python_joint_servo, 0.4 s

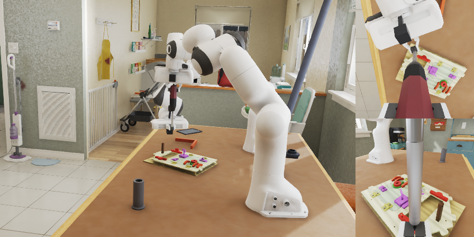R joints -24 39 22 119 58 85 28, 520 -184 130, -34 94 -9, 94 34 0, 1. L joints 12 39 54 77 -31 78 -25, 516 -172 343, 0 -2 -100, -100 0 0, 34. Camera 208 1623 590, 15 -96 -22, -99 -16 4
right.servo_j([-0.418, 0.677, 0.392, 2.077, 1.021, 1.477, 0.489])
right.gripper.move(0.001)
left.servo_j([0.202, 0.674, 0.945, 1.351, -0.534, 1.368, -0.435])
left.gripper.move(0.034)

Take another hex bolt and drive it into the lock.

right.servo_j([-0.418, 0.679, 0.391, 2.076, 1.020, 1.476, 0.488])
right.gripper.move(0.015)
left.servo_j([0.202, 0.674, 0.945, 1.348, -0.534, 1.371, -0.436])
left.gripper.move(0.000)
